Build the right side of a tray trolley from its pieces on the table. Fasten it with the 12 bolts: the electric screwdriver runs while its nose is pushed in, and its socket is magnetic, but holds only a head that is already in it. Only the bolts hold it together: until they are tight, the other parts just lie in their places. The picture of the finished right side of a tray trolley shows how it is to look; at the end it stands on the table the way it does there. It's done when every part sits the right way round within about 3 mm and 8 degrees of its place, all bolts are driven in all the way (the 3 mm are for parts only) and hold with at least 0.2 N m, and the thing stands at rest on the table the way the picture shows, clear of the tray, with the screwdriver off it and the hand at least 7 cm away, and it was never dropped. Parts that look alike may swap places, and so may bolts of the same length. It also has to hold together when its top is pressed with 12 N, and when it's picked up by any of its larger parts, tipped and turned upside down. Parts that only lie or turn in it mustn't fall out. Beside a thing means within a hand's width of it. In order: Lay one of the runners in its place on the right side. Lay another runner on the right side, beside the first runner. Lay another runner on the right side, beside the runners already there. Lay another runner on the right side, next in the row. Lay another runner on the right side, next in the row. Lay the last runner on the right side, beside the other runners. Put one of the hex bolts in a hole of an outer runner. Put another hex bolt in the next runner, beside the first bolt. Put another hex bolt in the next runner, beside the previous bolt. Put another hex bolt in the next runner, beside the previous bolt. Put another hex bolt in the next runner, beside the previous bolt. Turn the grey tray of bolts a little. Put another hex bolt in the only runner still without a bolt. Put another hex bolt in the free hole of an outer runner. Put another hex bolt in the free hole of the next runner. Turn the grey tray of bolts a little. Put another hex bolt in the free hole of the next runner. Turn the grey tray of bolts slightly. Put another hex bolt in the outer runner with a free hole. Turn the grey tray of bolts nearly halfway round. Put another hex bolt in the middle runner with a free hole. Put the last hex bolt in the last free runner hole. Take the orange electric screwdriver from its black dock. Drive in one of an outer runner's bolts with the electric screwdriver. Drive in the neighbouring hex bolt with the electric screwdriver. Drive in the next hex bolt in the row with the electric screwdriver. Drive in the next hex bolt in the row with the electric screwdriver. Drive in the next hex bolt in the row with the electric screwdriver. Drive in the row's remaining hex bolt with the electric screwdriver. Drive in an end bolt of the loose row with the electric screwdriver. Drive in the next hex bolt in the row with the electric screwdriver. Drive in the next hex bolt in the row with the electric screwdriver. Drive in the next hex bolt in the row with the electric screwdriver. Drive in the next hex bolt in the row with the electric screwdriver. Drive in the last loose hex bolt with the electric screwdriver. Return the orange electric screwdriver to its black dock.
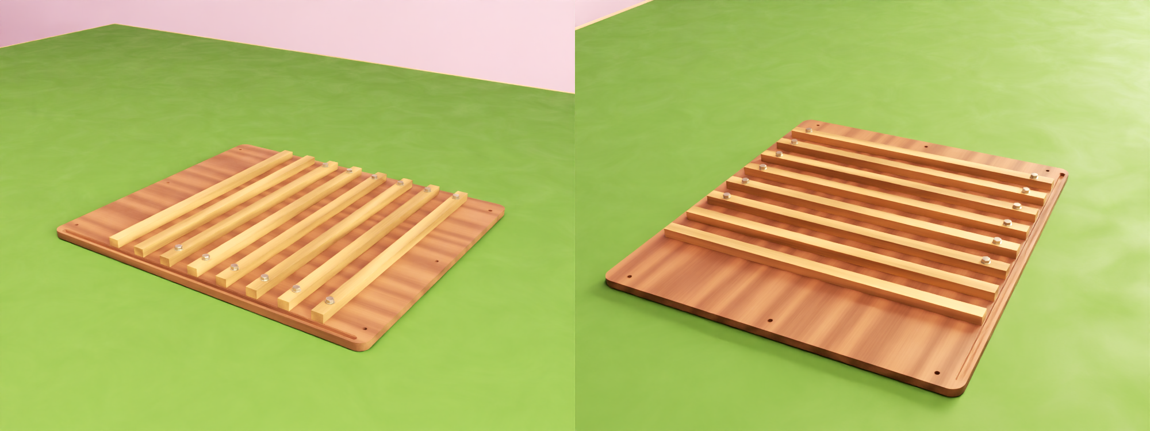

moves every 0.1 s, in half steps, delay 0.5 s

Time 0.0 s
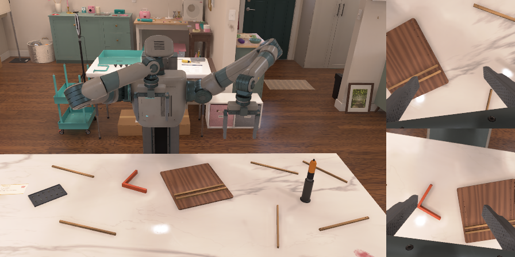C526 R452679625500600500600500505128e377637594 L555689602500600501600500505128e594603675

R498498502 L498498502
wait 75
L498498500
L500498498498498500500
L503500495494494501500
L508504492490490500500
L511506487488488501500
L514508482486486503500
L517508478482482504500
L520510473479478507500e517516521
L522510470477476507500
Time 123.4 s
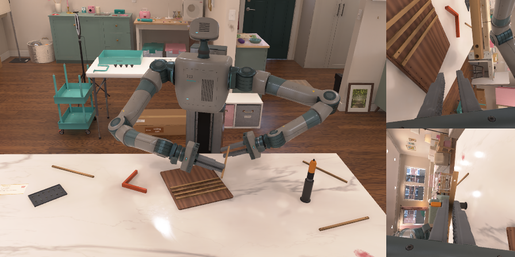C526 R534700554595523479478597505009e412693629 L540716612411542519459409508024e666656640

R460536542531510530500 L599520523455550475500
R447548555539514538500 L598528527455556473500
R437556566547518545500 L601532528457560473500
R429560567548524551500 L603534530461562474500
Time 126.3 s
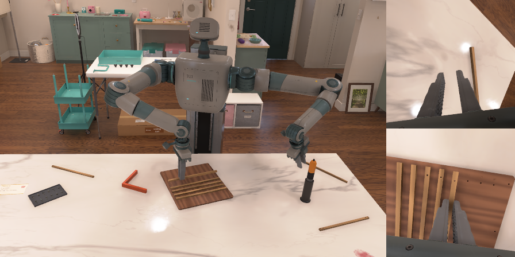C526 R489744596500600500464500593009e413643616 L646743631536587533565451558024e675648664

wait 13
R500504502
R501510504
R501518504
R498524502
R498526502
R498524502500502498500
R498516500
R498510500
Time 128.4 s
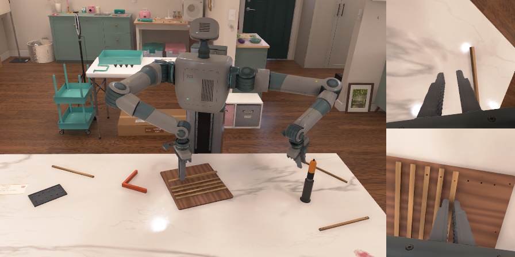C526 R489745597499600500464500593009e413644616 L646743630536587533565451558024e675648664

hold
hold
hold
hold
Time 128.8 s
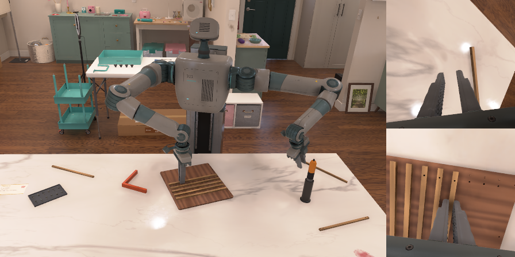C526 R489750597500600500464500593009e414647616 L646743630536587533565451558024e675648664

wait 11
R500506502500500500514
R500506500500500500509
hold
R498500502
R498498502
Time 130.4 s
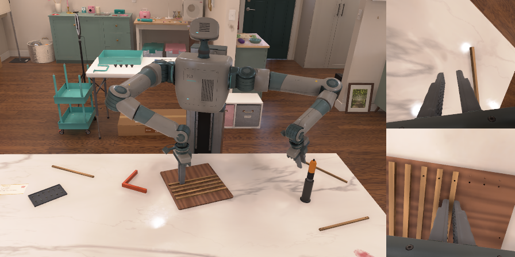C526 R489750597500600500464500593009e413648616 L646743631536587533565451558024e675649664

R498496502
R500490502
R500478502
R500466502
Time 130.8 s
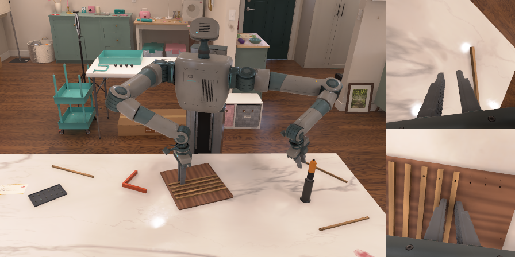C526 R489751596500600500464500593018e414648616 L646743630536587533565451558024e675649664

R500458502
R500456500
R500462502
R498472502
R498484502
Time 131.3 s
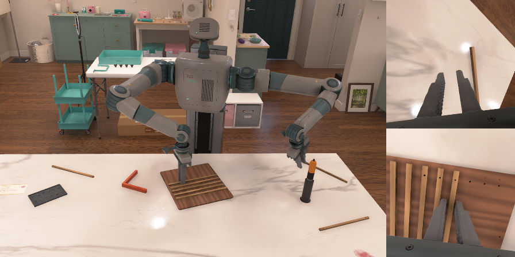C526 R489749597500600500464500593018e414648616 L646743630536587533565451558024e675648664

hold
hold
hold
hold
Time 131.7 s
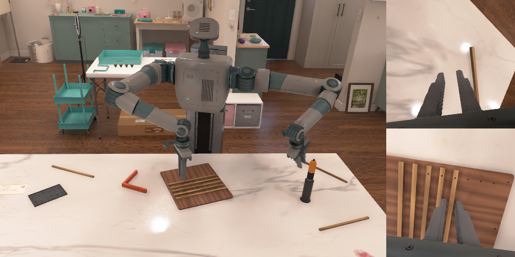C526 R489742596500600500464500593018e413643617 L646743630536587533565451558024e675648664

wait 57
L507498503498500502500
L519500504494500508500
L542504503487500515500
L566508503479500523500
L587510503472500531500
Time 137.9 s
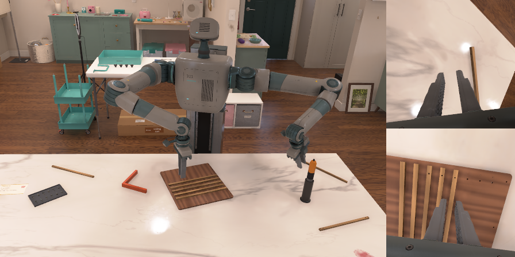C526 R489741596500600500464500593018e413642617 L646743630536587533565451558024e675648664

L601508502469500534500e507454638
Re504494499 L602508497467500534500
L595508495468500532500
L575512495473500527500
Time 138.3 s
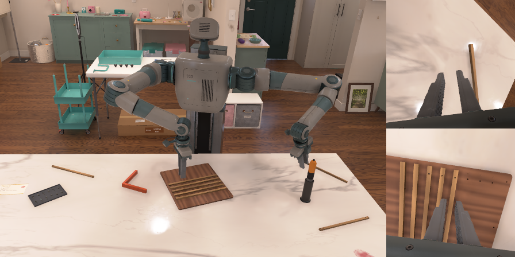C526 R489741596500600500464500593018e413642617 L651744631531591529568458560024e677646670

L551518499481500517500
L527524500490500509500
L508526500
L500522500
